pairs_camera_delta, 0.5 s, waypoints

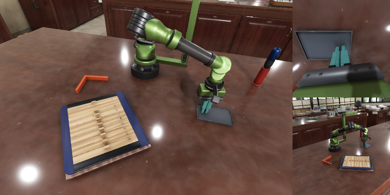R 258 51 699, -3 75 66, -100 -5 2, 6. Camera 508, 2 -75 -66

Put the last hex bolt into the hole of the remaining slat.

position x=-17 y=-47 z=-40 rotation rx=-3.3 ry=+2.6 rz=+2.4 grip=-6
